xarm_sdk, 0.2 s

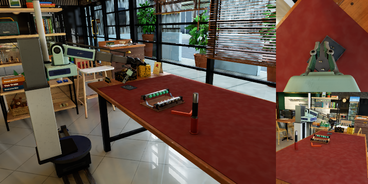R 589 -124 64, -50 29 -82, 65 75 -12, 12. Base. Camera -262 -1909 593, 46 83 -31, 87 -50 -4
arm.set_servo_cartesian([588.8, -124.4, 63.9, -171.7, -34.3, 134.7])
arm.set_gripper_position(110)
base.move(0.0, 0.0, 0.0)

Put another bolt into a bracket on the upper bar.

arm.set_servo_cartesian([586.1, -116.4, 39.9, -172.4, -34.5, 135.3])
base.move(0.1, -0.1, 0.0)
